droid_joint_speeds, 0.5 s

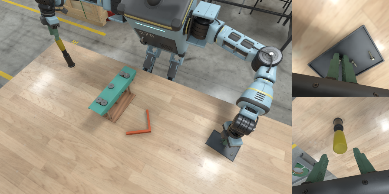R joints 138 93 -84 117 -89 102 -137, 395 -506 249, 21 -7 -98, 34 94 0, 58. L joints 123 78 -112 84 93 -71 -54, 463 570 17, 0 0 -100, 87 50 0, 8. Torso joints 358. Base. Camera 904 369 901, -47 -27 -84, -46 89 -2

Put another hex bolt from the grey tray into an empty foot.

[0.00, 0.00, 0.00, 0.00, 0.00, 0.00, 0.00, 0.47, 0.10, 0.00, 0.14, 0.12, 0.14, -0.26, 0.36, 1.00, 0.000, 0.000, 0.000, 0.000]
